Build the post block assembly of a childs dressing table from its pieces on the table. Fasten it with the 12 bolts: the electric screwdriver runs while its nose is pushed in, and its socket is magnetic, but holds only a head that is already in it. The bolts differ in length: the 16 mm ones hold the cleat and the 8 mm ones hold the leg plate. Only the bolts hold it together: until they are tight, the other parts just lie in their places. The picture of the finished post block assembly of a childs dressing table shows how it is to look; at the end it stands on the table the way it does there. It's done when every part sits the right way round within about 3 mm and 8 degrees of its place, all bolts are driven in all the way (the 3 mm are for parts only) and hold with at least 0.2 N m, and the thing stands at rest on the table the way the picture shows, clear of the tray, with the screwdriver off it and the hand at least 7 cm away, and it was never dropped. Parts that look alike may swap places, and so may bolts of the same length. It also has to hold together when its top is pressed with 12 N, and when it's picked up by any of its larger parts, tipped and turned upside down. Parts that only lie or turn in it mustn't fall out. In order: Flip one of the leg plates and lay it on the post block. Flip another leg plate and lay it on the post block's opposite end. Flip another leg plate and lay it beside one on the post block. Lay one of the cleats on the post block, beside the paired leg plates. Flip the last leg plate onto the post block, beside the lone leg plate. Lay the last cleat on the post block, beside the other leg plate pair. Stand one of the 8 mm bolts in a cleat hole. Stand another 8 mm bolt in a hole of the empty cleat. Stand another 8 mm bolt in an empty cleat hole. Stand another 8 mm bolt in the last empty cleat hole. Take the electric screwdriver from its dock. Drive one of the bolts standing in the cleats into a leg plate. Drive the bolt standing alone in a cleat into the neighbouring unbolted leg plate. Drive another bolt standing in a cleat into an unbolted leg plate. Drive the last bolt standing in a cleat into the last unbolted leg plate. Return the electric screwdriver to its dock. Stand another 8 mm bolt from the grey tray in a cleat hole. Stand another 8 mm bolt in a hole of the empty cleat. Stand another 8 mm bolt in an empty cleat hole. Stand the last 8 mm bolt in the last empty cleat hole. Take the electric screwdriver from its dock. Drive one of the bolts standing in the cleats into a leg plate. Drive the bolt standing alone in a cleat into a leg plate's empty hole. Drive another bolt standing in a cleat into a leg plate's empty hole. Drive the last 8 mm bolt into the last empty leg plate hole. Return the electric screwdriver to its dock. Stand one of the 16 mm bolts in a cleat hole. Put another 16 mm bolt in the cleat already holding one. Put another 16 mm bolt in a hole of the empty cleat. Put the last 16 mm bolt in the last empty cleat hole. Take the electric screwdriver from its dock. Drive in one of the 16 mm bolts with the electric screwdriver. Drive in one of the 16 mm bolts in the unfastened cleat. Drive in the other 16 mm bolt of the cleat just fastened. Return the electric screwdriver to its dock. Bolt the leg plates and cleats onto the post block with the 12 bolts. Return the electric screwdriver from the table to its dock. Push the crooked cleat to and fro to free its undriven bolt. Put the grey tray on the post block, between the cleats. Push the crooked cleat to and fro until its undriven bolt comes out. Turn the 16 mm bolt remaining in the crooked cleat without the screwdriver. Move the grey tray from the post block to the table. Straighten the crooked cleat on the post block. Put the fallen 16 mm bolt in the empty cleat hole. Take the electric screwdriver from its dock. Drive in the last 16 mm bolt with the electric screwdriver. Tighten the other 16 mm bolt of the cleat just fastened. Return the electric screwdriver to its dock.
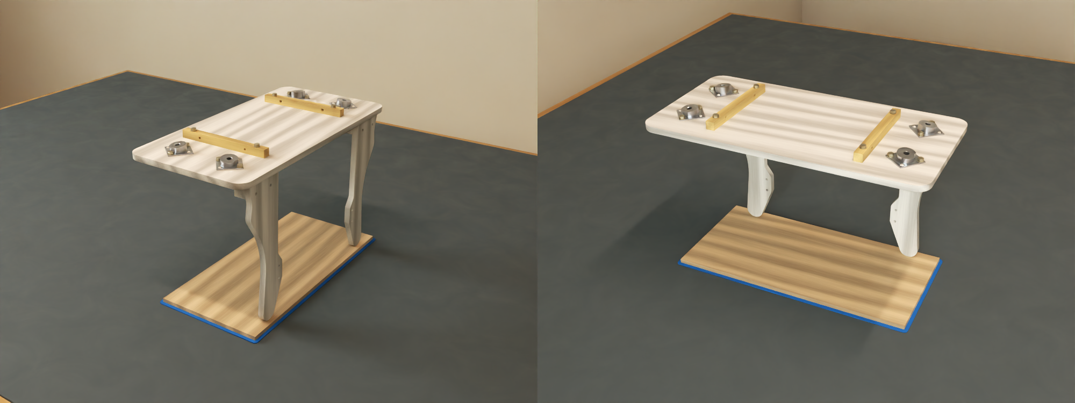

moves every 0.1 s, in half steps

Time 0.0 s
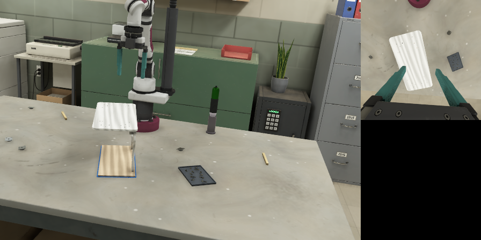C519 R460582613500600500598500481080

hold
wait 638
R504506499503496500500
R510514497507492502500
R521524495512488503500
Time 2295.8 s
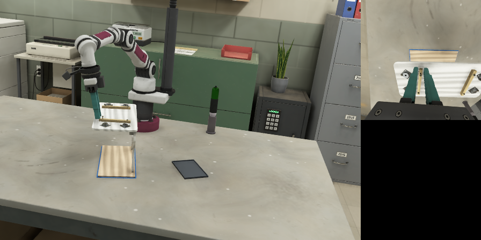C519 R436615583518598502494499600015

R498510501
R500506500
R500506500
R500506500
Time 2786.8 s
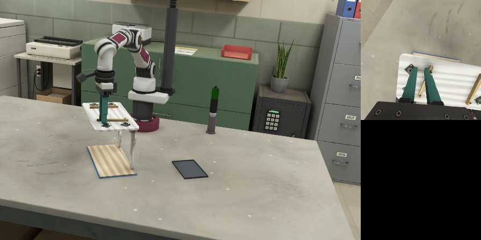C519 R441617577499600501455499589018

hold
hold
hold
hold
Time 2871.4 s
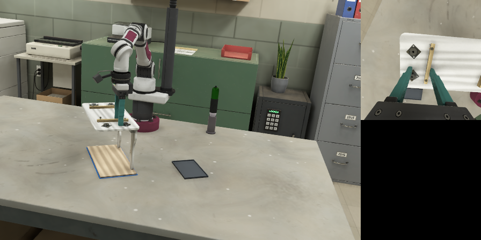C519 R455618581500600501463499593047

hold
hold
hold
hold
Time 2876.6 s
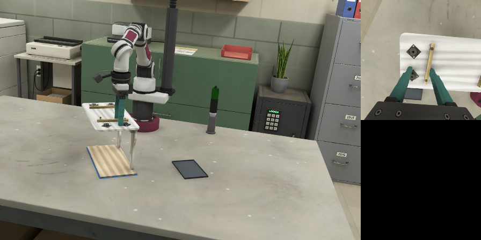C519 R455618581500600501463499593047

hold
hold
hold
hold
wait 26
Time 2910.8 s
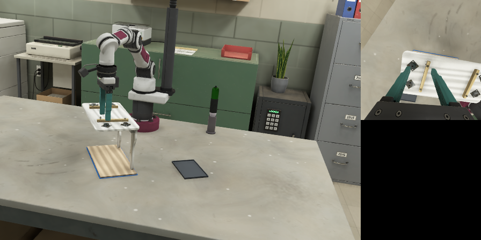C519 R443612577499600501454499589056

R496502498
R500500500498500501460
R500500500498500501460
R500498500500500500460
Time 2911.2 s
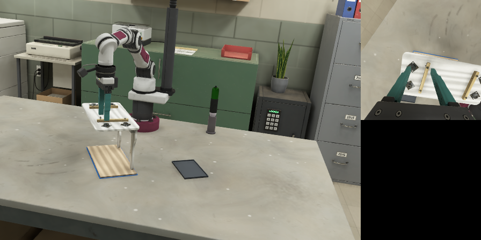C519 R442612577499600501453499588053

R500500500500500500460
R500500500500500500469
R500500500
hold
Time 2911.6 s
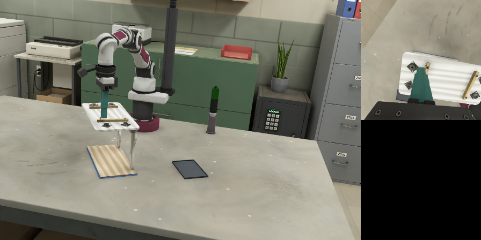C519 R442612577499600501453499588000

hold
hold
R500506500
R500516500
R500518500
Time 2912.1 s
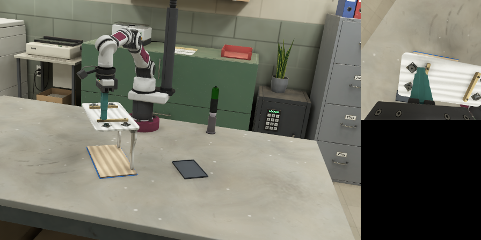C519 R442614577499600501453499588000

R499514498
R499512498
R499510498
R500506497
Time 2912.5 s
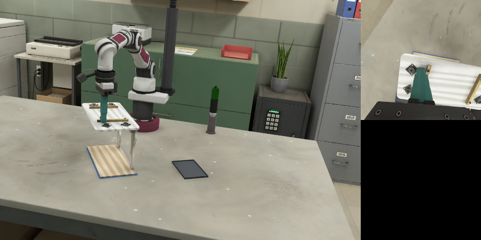C519 R442617577499600501453499588000

R500504497
hold
R500502500
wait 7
R500502500500500500514
R498502501500500500512
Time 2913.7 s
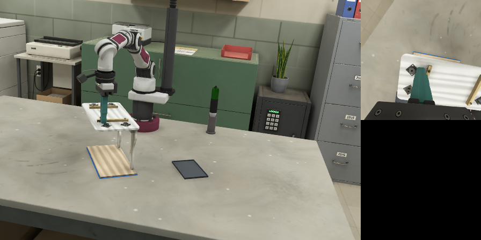C519 R442617576499600501453499588000

hold
hold
R500502500500500500515
hold
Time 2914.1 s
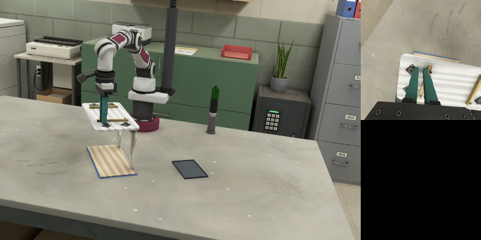C519 R442617577499600501453499588010

hold
hold
hold
hold
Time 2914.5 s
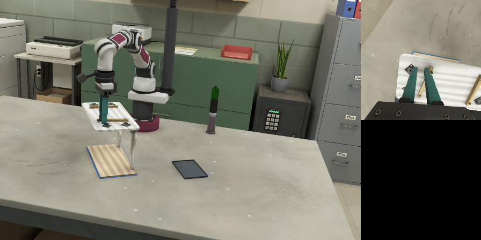C519 R442617577499600501453499588017

hold
hold
hold
hold
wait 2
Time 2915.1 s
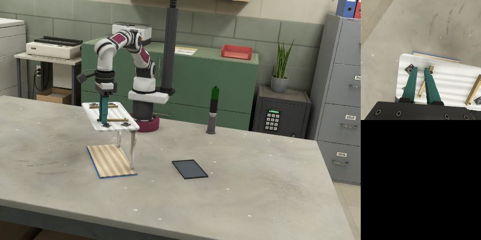C519 R442617577499600501453499588017

hold
hold
hold
hold
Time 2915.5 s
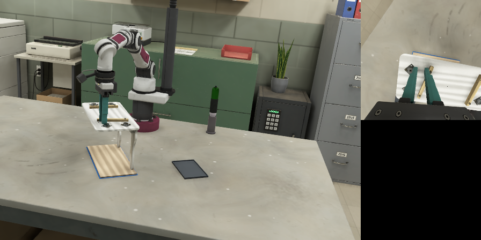C519 R442617577499600501453499588018

hold
hold
hold
hold
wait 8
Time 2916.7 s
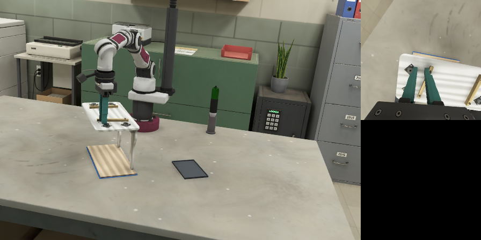C519 R442617577499600501453499588018

hold
hold
hold
hold
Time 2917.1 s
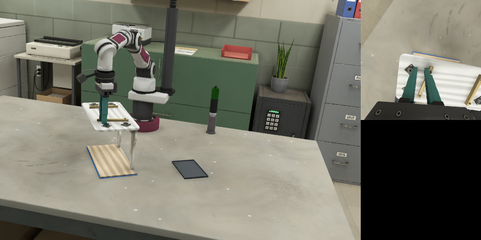C519 R442617577499600501453499588018

hold
hold
hold
hold
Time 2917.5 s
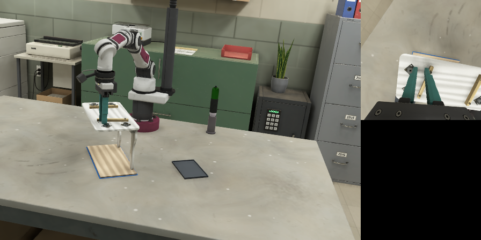C519 R442617577499600501453499588018

hold
hold
hold
hold
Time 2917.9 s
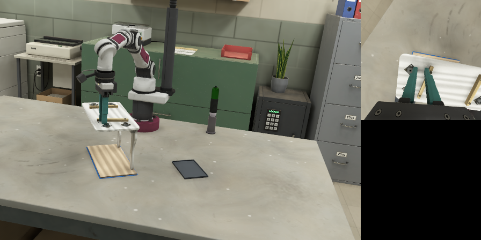C519 R442617577499600501453499588018

hold
hold
hold
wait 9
R500504500
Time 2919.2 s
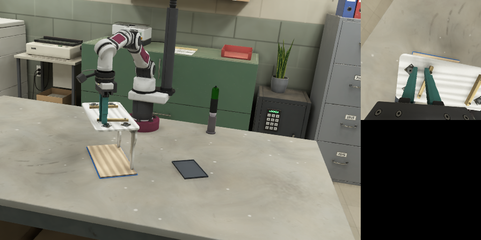C519 R442617577499600501453499588018

hold
hold
hold
hold
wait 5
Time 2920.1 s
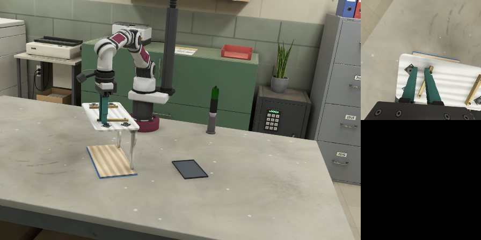C519 R441617577499600501453499588018

hold
hold
hold
hold
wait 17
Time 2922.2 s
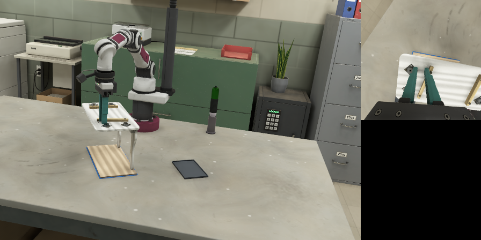C519 R441617577499600501453499588018

hold
hold
hold
hold
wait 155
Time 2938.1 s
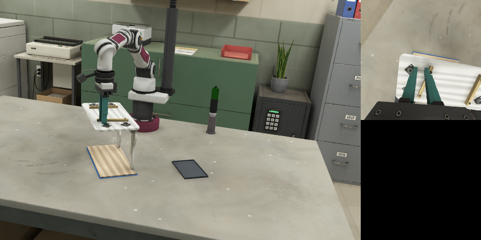C519 R441617577499600501453499588018

hold
hold
R502502499500500500492
hold
hold
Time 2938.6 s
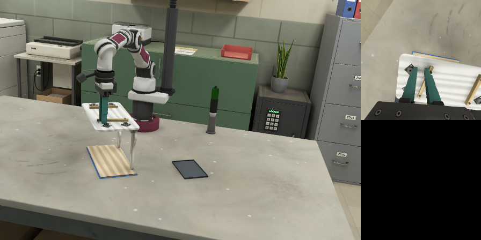C519 R441617577499600501453499588012

hold
hold
hold
hold
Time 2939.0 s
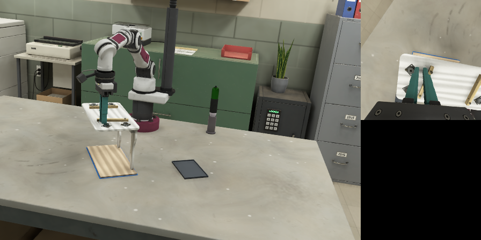C519 R442617577499600501453499588010

hold
hold
hold
hold
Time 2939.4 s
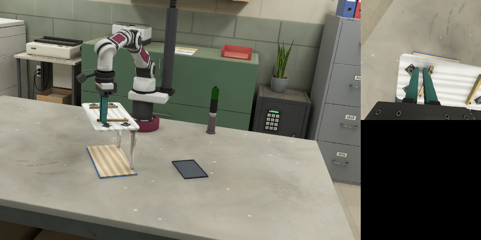C519 R442617577499600501453499588010

hold
hold
hold
hold
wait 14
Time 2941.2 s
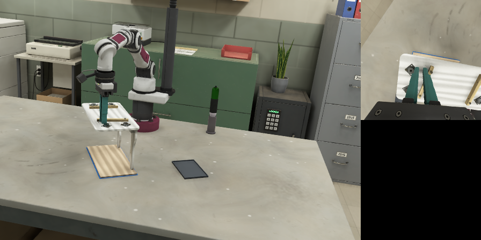C519 R442617577499600501453499588010

hold
hold
hold
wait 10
R500498500
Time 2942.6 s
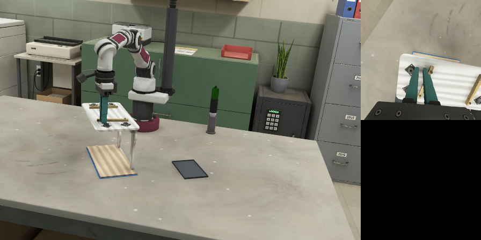C519 R442617577499600501453499588010

R500492500
R503480498498500501500
R510470493
R522464483496500501500
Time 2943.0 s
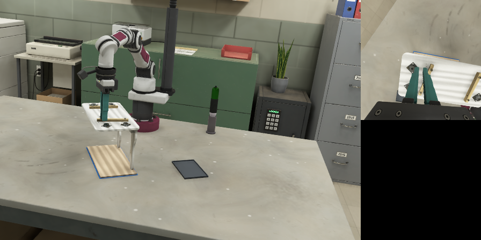C519 R443613576499600500453499588010

R540466473491502502500
R561474465488508501500
R580486463487514500500
R592498466487520500500
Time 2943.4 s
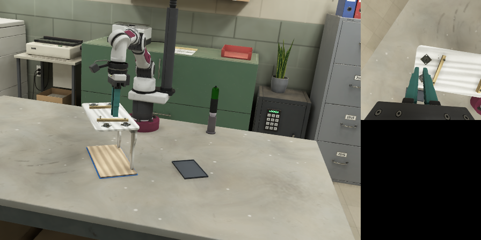C519 R454608570498600493458505591010

R597508476490526497500
R594518485494532495500
R589524496495534494500
R578528504498536494500
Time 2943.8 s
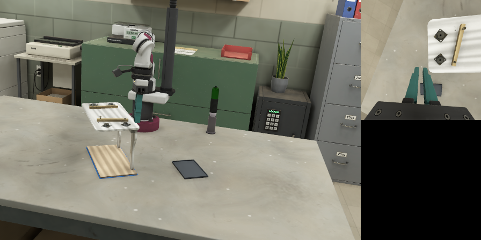C519 R472611567498599489476510596010

R567532513500536493500
R559536516502536493500
R553536518504538495500
R548538521504538495500
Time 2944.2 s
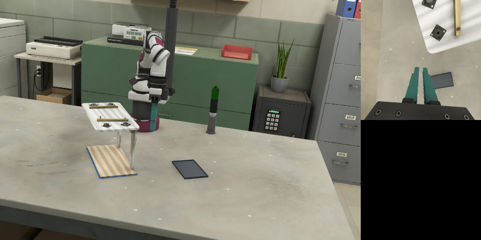C519 R487619570498599490506510599010

R547538523504536495500
R542538523504536495500
R537540523505538496500
R533540525505538496500
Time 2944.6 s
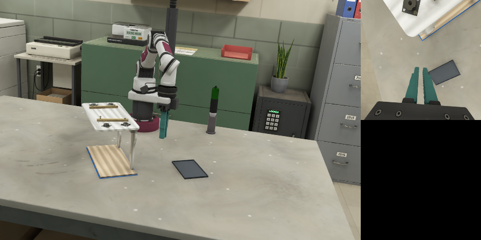C519 R495626575499600492529508595010

R529540526505536496500
R527540527505536496500
R526542525505538496500
R525542527503538498500
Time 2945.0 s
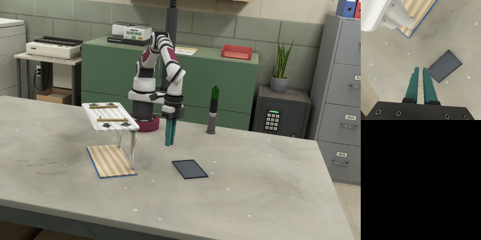C519 R501636581499600496557504582010

R526542528503538498500
R525540527503536498500
R525540527503536498500
R523538528503538498500
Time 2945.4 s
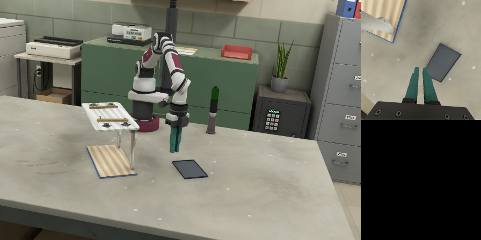C519 R507644586499600498577502564010

R520538527503538498500
R519538526504534499500
R518538524503532500500
R512536519502524499500
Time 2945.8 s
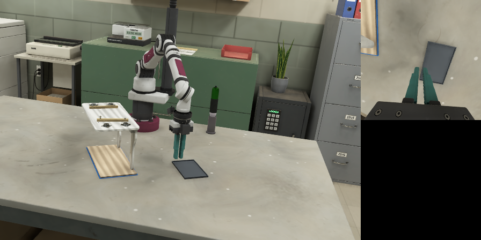C519 R511653592499600500591501542010

R507534512502516499500
R503528508502510499500
R502520503500504500500
R500510500
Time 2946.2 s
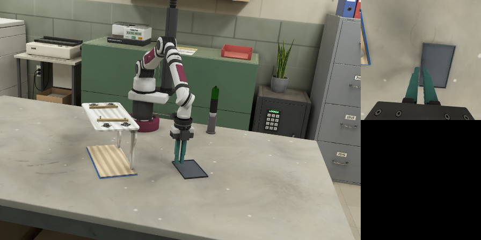C519 R512659594500600501594500534010

R500504500
hold
hold
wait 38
R500506500
